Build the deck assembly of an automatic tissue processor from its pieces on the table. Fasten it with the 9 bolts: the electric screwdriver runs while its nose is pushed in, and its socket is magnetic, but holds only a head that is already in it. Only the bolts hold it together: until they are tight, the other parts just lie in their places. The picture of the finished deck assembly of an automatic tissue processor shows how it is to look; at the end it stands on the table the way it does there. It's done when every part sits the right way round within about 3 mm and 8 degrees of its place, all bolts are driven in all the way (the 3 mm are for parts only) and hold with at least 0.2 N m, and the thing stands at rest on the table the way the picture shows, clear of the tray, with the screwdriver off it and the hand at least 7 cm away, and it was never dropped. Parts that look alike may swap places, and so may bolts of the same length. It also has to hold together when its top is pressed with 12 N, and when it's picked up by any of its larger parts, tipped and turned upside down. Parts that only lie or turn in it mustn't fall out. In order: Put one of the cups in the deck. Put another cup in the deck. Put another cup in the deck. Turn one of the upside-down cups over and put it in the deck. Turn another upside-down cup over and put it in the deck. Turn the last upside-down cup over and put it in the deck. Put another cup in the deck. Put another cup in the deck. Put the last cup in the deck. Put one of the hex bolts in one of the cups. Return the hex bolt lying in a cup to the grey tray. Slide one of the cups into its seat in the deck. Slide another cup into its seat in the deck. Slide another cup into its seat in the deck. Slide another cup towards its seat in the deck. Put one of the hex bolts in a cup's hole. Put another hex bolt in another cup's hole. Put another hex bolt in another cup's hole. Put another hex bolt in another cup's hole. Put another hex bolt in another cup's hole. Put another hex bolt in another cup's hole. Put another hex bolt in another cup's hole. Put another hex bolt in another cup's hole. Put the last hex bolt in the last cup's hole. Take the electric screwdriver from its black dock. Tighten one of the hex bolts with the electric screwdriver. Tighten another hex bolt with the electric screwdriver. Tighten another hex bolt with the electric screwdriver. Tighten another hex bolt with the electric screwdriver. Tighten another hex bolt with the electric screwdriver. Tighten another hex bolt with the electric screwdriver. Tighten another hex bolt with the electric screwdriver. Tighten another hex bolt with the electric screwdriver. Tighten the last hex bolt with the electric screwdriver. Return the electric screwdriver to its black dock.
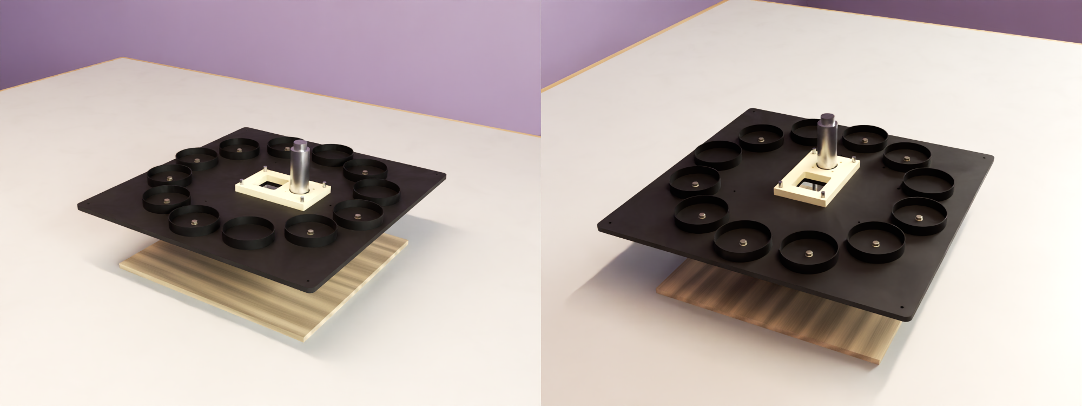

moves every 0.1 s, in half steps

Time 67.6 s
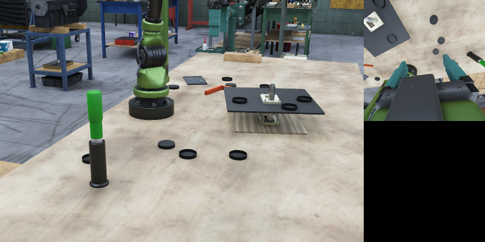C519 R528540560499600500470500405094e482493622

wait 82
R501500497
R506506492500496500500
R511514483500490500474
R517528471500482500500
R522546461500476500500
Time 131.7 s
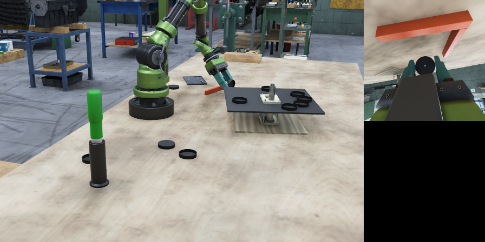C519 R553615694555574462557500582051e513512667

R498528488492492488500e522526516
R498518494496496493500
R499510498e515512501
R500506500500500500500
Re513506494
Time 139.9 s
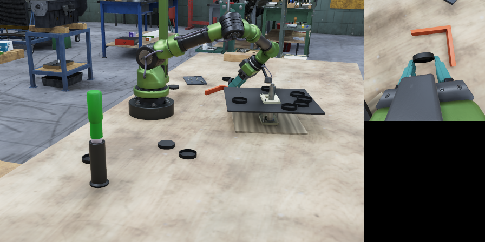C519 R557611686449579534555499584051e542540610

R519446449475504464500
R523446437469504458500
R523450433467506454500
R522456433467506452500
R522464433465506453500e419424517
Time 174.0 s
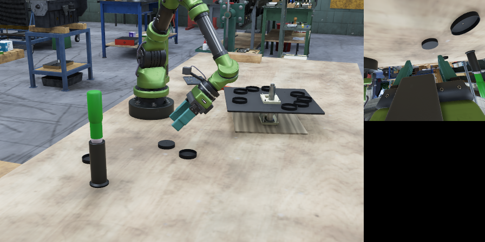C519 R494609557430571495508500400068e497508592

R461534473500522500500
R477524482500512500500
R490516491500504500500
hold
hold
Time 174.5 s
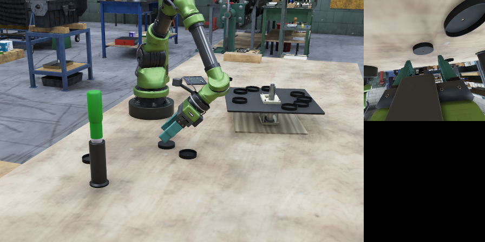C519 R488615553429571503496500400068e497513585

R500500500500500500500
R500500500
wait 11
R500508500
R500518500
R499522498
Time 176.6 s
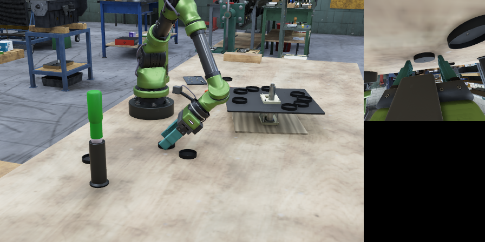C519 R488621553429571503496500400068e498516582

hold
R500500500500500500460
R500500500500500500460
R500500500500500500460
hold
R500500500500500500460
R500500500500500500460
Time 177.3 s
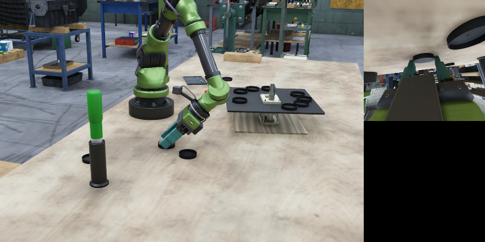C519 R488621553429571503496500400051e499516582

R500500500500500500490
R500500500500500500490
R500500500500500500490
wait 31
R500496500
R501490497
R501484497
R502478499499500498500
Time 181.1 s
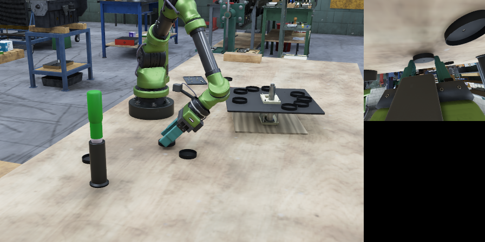C519 R488619552429571503496500400051e498515583

R506470498500500494500
R517464494499498485500
R532460489498496471500
R545460484499494460500
R557462481500492451500e468460549
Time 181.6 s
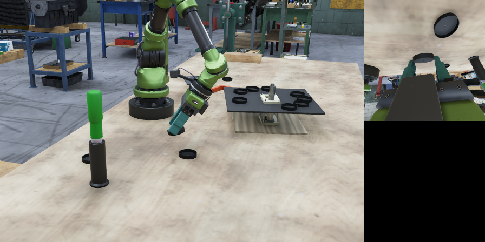C519 R497608550450586500500500400051e491506591

R563470480501490442500e480466551
R568480481503490440500e482476540
R570488482503490440500e484486522
R572496482503490442500e487494506
R570504482505490441500e490502491
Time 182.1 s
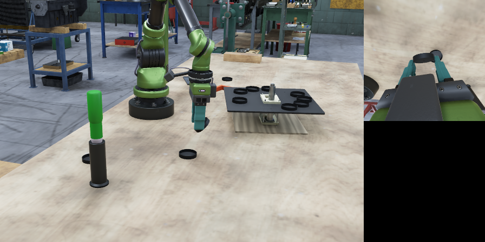C519 R516604545503600501510500400051e486501600

R570510482507490440500e492510475
R571516484507492440500e493520462
R569528485509492440500e494530445
R568536487510490442500e496544432
R563542491510492448500e496552427
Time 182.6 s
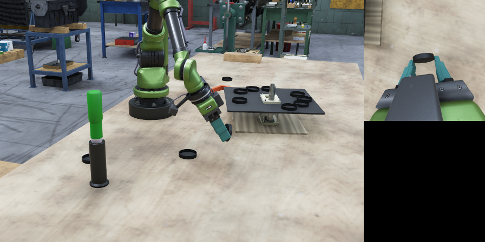C519 R535611540554583510519500402051e485507588

R554542492508494455500e500556432
R539538495507496466500e505550447
R525530500506498479500
R514522504503498490500e511522482
R503514503
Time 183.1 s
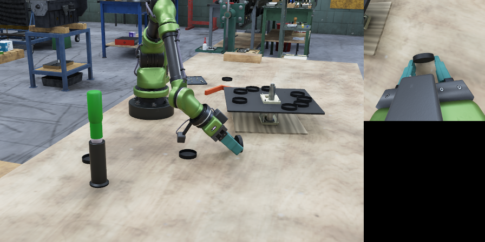C519 R542619539571569516522500402051e486518576

R501508502e515504499
R498506501
hold
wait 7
R500500500500500500527
hold
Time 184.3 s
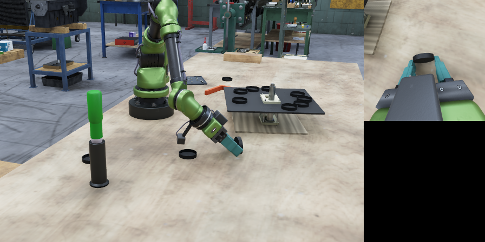C519 R542620539571569516522500402051e488519576

hold
hold
hold
hold
hold
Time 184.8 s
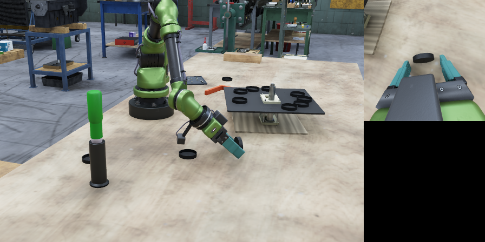C519 R542620539571569516522500402078e488519576

R502500499499500504500e515496507
R502500499498500511500
R502500499496500520500
R500502500493500528500
R503502501492500539500
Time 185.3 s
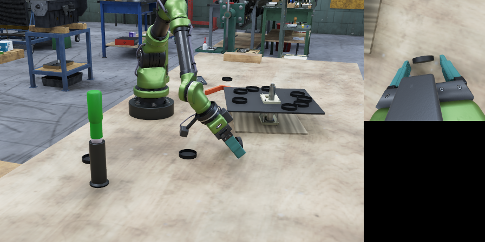C519 R542621539557581513522500402078e494516580

R503502503491500548500
R505500502488500551500
R504500501487500553500
R504500501487500555500e584514554
R504500501489500554500
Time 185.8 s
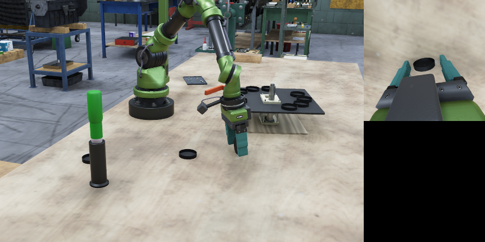C519 R544620540511599503522500403078e513515594

R505500502489500554500
R505500502487500553500
R505502502487500553500
R503502501487500555500
R503502501488500553500
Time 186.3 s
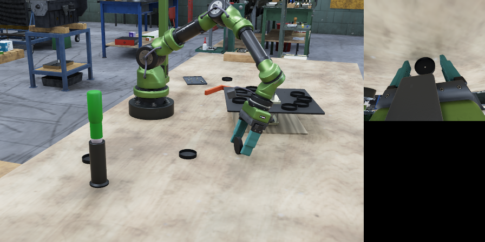C519 R545620540460591491522500403078e534529604

R503502501490500550500e555582519
R503502501490500544500
R503500501491500535500
R500500500496500525500
R500502500497500516460
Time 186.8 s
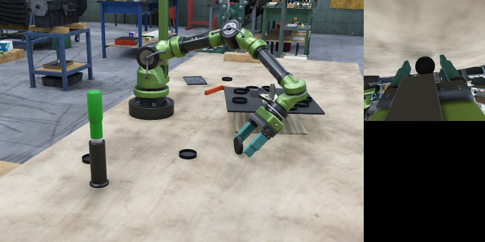C519 R546620540433573485522500402078e544547607

R500502500498500507460
R500500500501500502460
R500500500500500500460
R500502500500500500460
R500500500500500500490
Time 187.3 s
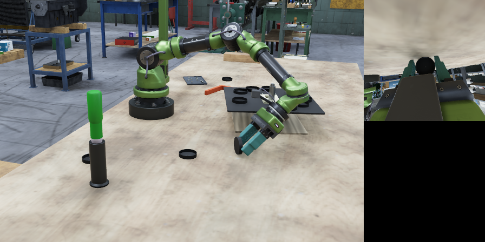C519 R545620540431570484522500402051e544549607

R500500500500500500490
R500500500500500500490
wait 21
R500498500
R500496500
R500492500
R500486500
R503478503501500497500
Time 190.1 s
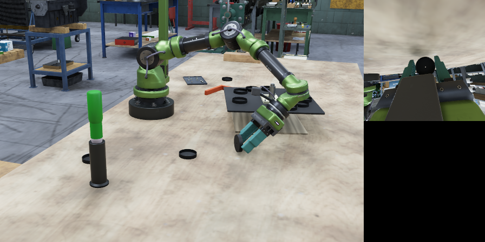C519 R546618540431570484522500402051e544548607

R507470508502498493500
R512464515503496484500
R522454526507494472500
R532446538510492463500
R537444546514490453500
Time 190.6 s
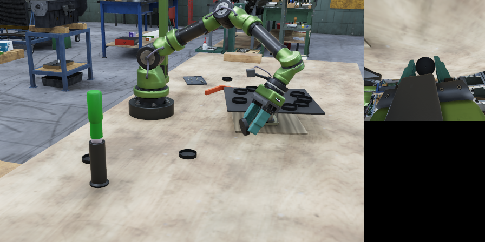C519 R551605547452586486528500404051e538531613

R539448552516490448500
R540452556517490445500
R543460557519488445500
R543468557519488445500e430440511
R541474558522488446500
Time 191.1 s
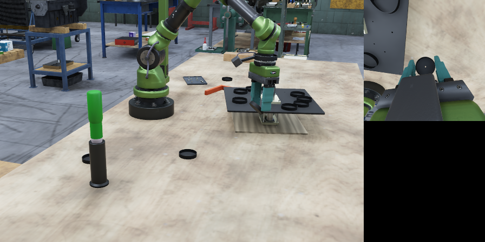C519 R563595563503600500538499407051e518508618

R539480558522488448500
R538488557524488447500
R539496558524488447500
R537502557525488449500
R533510552523490456500
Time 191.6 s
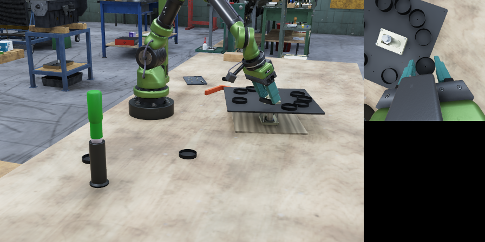C519 R573593579548585524548498412051e505501615

R528516543519492464500
R519520530514494474500
R510522518509496484500
R505520509
R501516502
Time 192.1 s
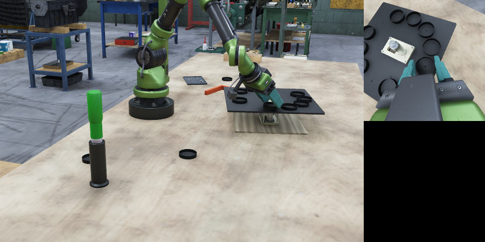C519 R577598585560573534551498414051e507503609

R500512500
R500506500
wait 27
R499502498
R499502498500500500515
R500502500500500500512
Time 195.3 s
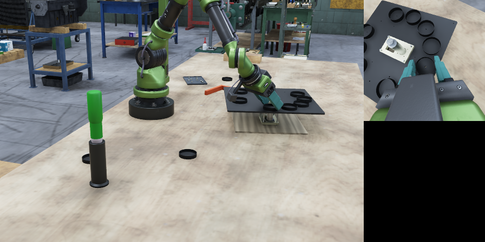C519 R577600584560573534551498414051e507504608

hold
R500502500
R500500500
R500494500
R500488500
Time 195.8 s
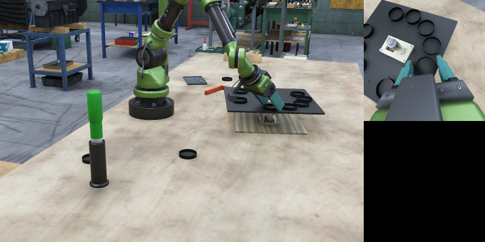C519 R577600585560573534551498414063e507504608

R500482500
R497478497
R488478489499502503500
R475480477496506508505
R458486464494510513500
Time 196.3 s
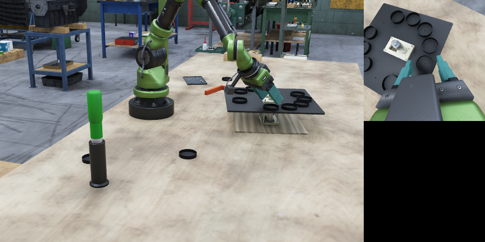C519 R575595583559574532550498413063e504502611

R443494450491514518500
R431504439491518522500
R423512436489520525500
R418518435491522524500e497498503
R417520436491520524500
